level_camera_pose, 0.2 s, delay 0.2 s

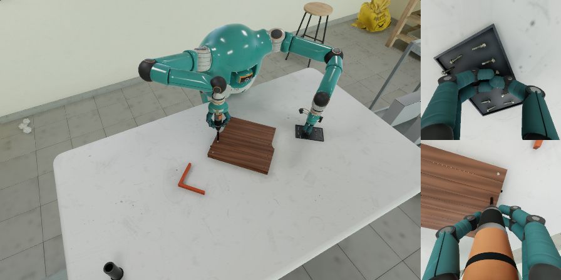R 27 901 852, 2 100 -1, -100 2 5, 26, tips 0 -22 145, 12 21 146, -12 21 146. L 524 1063 943, 0 100 -1, 65 1 76, 0, tips 0 6 129, 12 -3 130, -12 -3 130. Base. Camera 1065, -1 77 64, 100 1 0
R507725463502600499400502505026t500500500i500500500m500500500 L631766486500600499565501576000t500500500i500500500m500500500 B500500500

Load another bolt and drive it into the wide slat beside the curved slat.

R507727463502600499400502505011t500517493i500488496m500488496 L631762486499600499565501576000t500498500i500502499m500501500
